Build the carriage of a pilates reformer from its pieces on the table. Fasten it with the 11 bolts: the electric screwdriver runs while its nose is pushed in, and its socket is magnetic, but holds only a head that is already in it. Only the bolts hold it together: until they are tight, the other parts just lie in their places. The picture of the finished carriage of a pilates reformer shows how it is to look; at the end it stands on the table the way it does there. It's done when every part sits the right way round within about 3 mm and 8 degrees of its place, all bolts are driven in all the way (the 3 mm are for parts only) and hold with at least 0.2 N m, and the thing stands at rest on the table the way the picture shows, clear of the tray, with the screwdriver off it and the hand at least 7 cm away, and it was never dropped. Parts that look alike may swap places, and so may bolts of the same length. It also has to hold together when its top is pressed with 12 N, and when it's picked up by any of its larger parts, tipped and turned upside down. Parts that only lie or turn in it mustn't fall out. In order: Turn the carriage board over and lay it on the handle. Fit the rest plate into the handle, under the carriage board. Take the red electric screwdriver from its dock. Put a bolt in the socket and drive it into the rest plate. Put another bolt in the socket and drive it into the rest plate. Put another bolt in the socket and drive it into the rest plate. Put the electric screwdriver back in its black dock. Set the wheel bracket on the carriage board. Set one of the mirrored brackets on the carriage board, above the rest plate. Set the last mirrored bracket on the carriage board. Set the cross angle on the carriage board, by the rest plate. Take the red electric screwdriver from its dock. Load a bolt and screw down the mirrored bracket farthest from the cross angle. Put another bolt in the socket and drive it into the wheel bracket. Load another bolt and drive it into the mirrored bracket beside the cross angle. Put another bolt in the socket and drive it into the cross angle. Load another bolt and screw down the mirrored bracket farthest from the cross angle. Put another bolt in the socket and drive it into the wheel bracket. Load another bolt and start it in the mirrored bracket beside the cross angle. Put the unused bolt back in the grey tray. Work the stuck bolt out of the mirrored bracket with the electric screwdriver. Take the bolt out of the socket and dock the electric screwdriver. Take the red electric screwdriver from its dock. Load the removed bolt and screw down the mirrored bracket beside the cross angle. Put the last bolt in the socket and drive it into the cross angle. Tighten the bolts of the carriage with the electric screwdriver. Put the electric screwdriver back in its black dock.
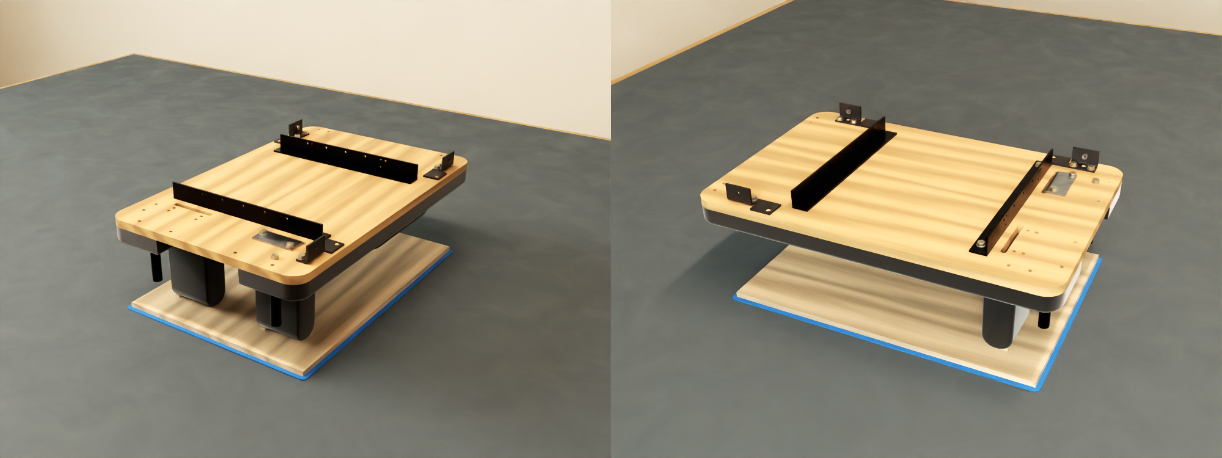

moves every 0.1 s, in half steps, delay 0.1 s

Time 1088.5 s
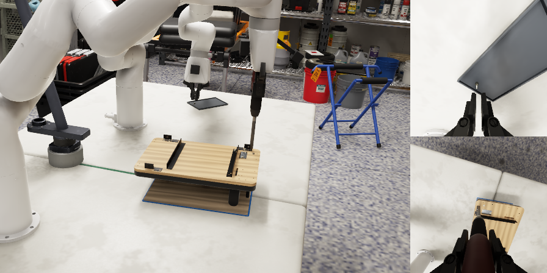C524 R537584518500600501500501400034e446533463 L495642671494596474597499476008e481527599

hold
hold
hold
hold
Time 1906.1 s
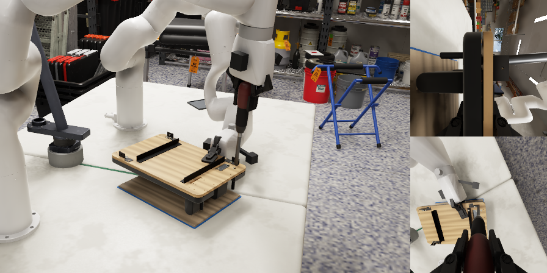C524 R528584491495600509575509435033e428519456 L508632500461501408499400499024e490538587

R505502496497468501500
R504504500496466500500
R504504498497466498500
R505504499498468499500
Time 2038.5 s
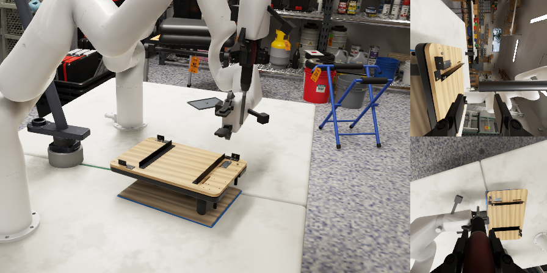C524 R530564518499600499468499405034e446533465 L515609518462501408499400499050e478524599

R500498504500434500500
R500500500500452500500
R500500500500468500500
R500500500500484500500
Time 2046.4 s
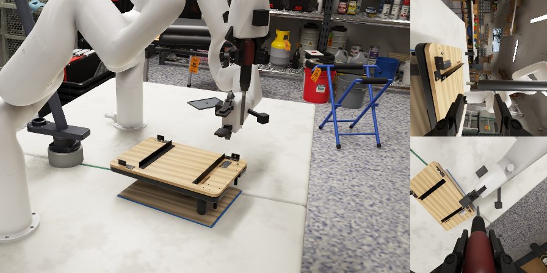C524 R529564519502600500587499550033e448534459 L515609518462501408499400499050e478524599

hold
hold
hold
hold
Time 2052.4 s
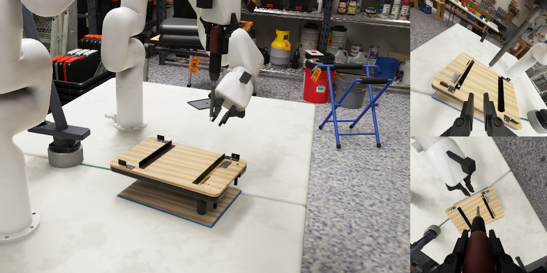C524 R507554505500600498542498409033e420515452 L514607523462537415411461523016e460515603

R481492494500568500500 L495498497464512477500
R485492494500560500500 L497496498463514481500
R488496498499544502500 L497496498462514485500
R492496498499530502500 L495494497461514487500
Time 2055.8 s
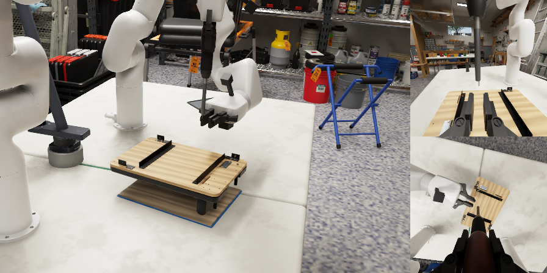C524 R503553504499600498493498400033e414514454 L506605512450499414414499550016e477524597

hold
hold
hold
hold
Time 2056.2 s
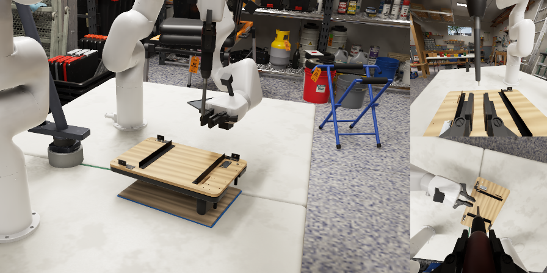C524 R503553504499600498493498400033e414514454 L506605512450499414414499550016e477524597

hold
hold
hold
hold
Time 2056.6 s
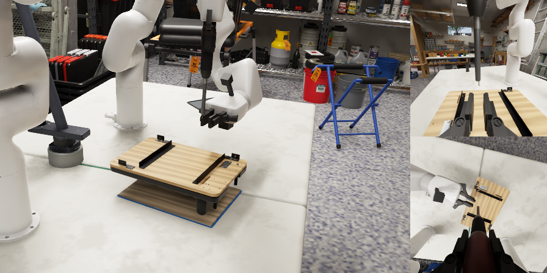C524 R503553504499600498493498400033e414514454 L506605512450499414414499550016e477524597

hold
hold
hold
hold
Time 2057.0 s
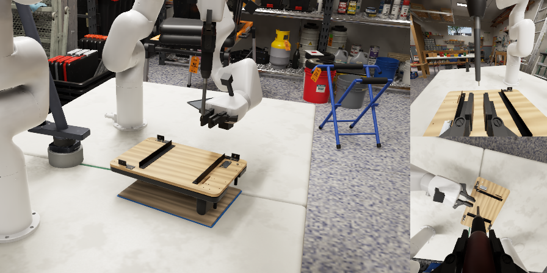C524 R503553504499600498493498400033e414514454 L506605512450499414414499550016e477524597

hold
hold
hold
hold
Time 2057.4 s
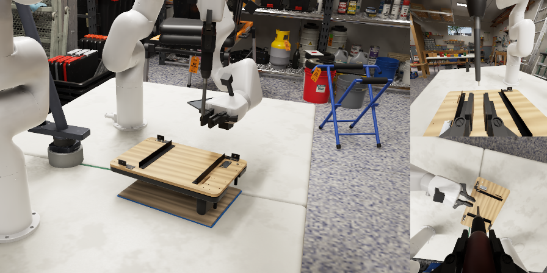C524 R503553504499600498493498400033e414514454 L506605512450499414414499550016e477524597

hold
hold
hold
hold
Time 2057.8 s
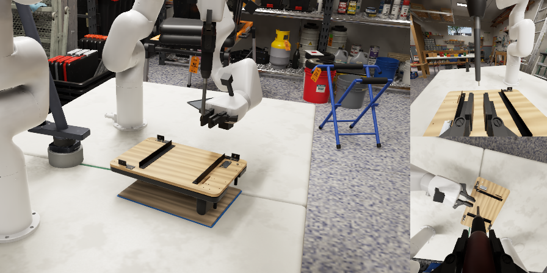C524 R503553504499600498493498400033e414514454 L506605512450499414414499550016e477524597

hold
hold
hold
hold
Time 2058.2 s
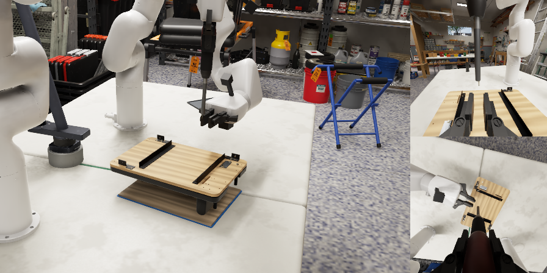C524 R503553504499600498493498400033e414514454 L506605512450499414414499550016e477524597

hold
L498498496
L495498493
L492494486
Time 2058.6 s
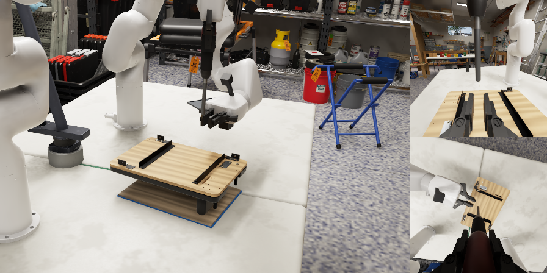C524 R503553504499600498493498400033e414514454 L506605511450499414414499550016e477524597

L490494485
L489492482
L490494485
L492494486
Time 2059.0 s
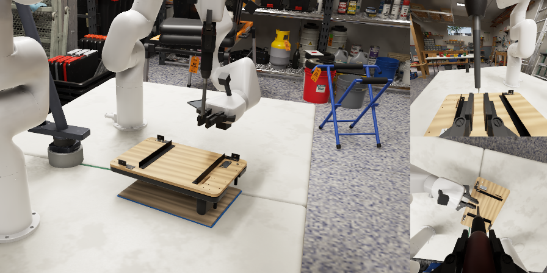C524 R503553504499600498493498400033e414514454 L504603508449499414414499551016e475523596

L496496491
L498498496
hold
hold
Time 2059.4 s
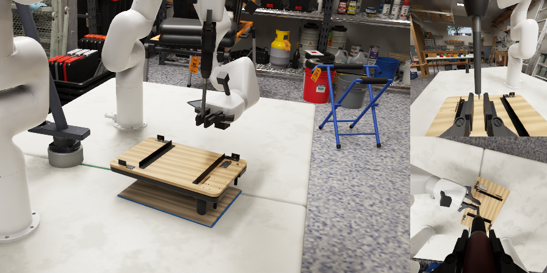C524 R503553504499600498493498400033e414514454 L503603506450499414414499550016e475523596

hold
L500500500
hold
hold
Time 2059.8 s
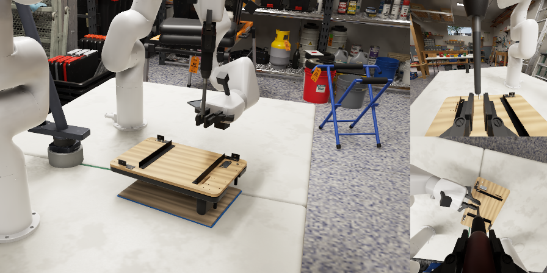C524 R503553504499600498493498400033e414514454 L503603506450499414414499550016e474523596

hold
hold
hold
hold
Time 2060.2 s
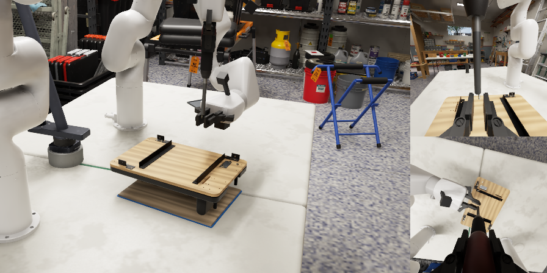C524 R503553504499600498493498400033e414514454 L503603506450499414414499550016e474523596

hold
hold
hold
hold
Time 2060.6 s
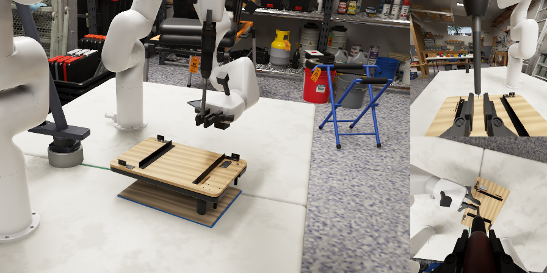C524 R503553504499600498493498400033e414514454 L503603506450499414414499550016e474523596

hold
hold
hold
hold
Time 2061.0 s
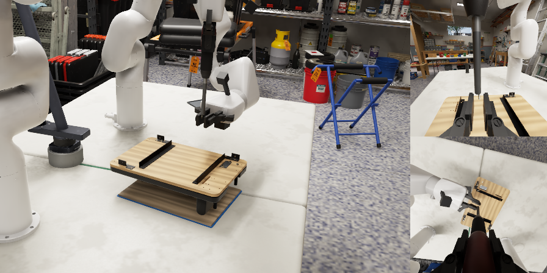C524 R503553504499600498493498400033e414514454 L503603506450499414414499550016e474523596

hold
hold
hold
hold
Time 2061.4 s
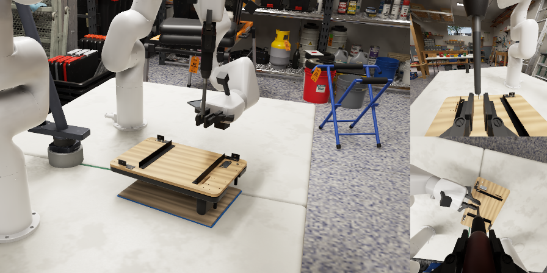C524 R503553504499600498493498400033e414514454 L503603506450499414414499550016e474523596

hold
hold
hold
hold
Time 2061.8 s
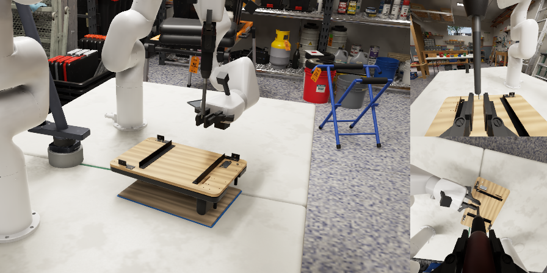C524 R503553504499600498493498400033e414514454 L503603506450499414414499550016e474523596

hold
hold
hold
hold
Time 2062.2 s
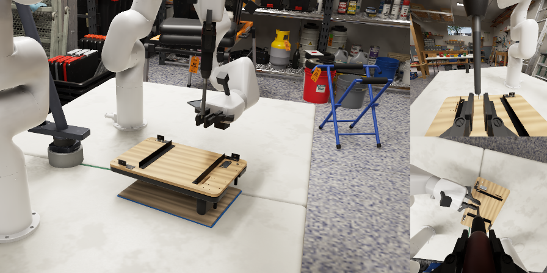C524 R503553504499600498493498400033e414514454 L503603506450499414414499550016e474523596

hold
hold
hold
hold
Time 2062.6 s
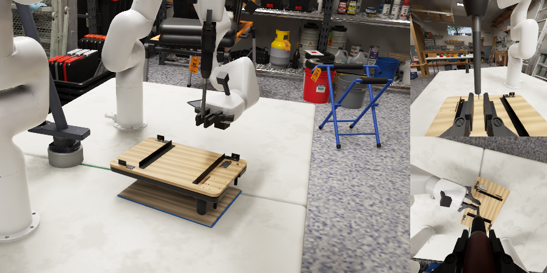C524 R503553504499600498493498400033e414514454 L503603506450499414414499550016e474523596

hold
hold
hold
hold
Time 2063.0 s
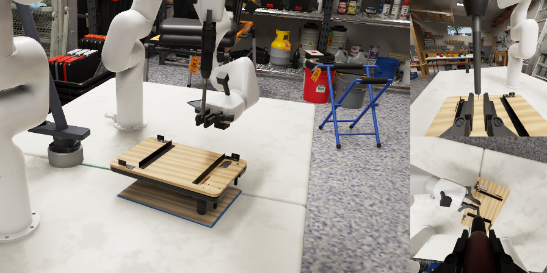C524 R503553504499600498493498400033e414514454 L503603506450499414414499550016e474523596

hold
hold
hold
hold
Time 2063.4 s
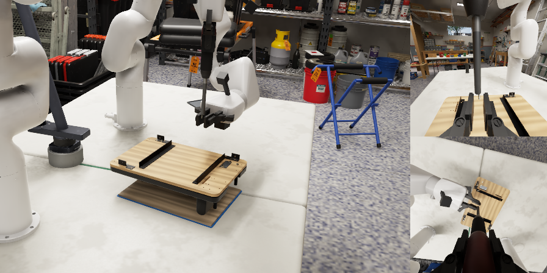C524 R503553504499600498493498400033e414514454 L503603506450499414414499550016e474523596

hold
hold
hold
hold
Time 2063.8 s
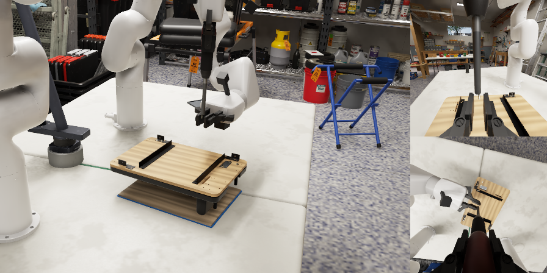C524 R503553504499600498493498400033e414514454 L503603506450499414414499550016e474523596

L498498499
hold
L498498499
hold
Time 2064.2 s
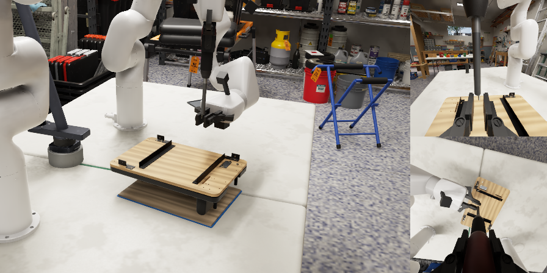C524 R503553504499600498493498400033e414514454 L503603506450499414414499550016e474522596

L498500499500500500484
hold
hold
hold
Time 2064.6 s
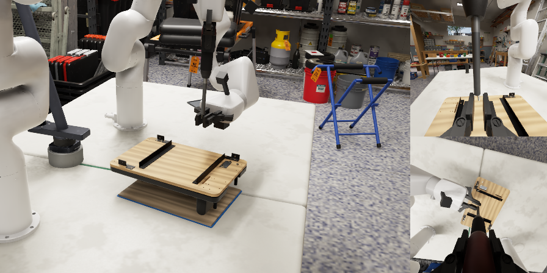C524 R503553504499600498493498400033e414514454 L503603506450500414414499550004e474522596

hold
R499502497 L502498501
hold
R499502497
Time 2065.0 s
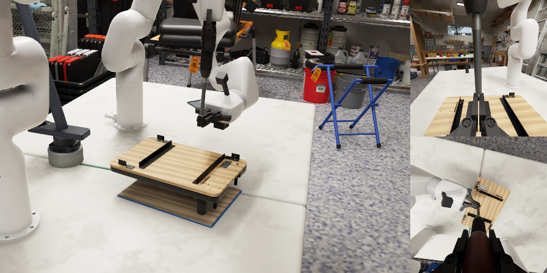C524 R503552504499600499493499400033e414514455 L503603506450500414414499550002e474522596

hold
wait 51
L500500500
hold
L500502500
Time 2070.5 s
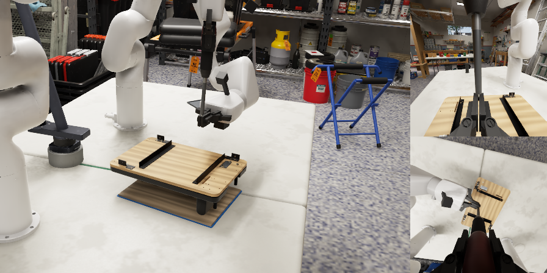C524 R503552504499600499493499400033e414514455 L503603506450500414414499550002e474523596

hold
hold
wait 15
L502502501
hold
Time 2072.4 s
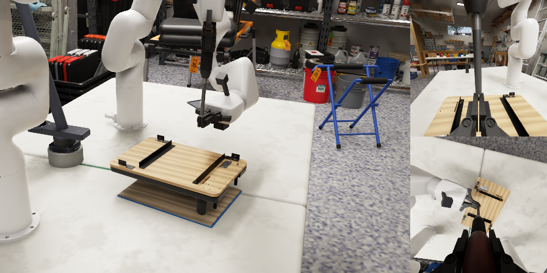C524 R503553504499600499493499400033e414514455 L503603506450500414414499550002e475523596

hold
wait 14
L500502500
L500504500
hold
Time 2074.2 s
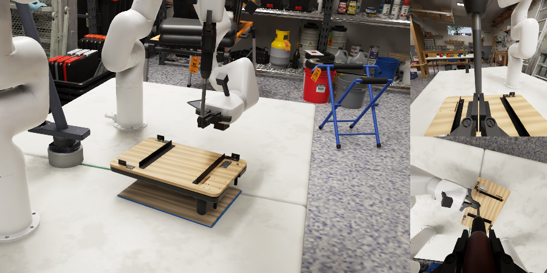C524 R503553504499600499493499400033e413514455 L503604506450499414414499550002e475523596

L502504501
hold
hold
hold
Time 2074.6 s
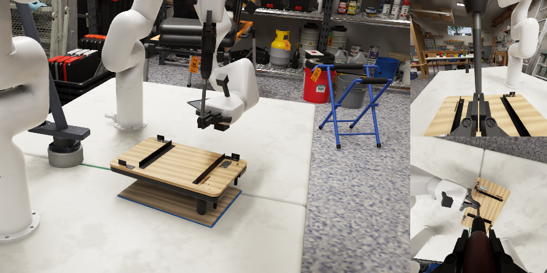C524 R503553504499600499493499400033e413514455 L503604506450499414414499550002e475523596

hold
hold
hold
hold
L500500500
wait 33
L500502500
L502508501
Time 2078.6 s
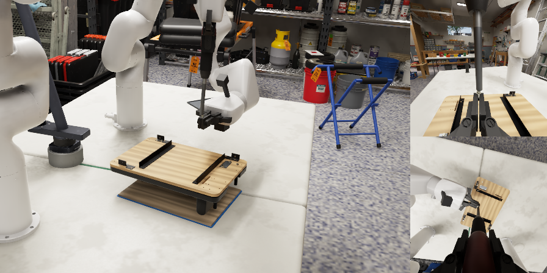C524 R503553504499600498493498400033e414514455 L503604506450499414414499550002e475523596

L505512507
L510510519
L517506530
L523504541
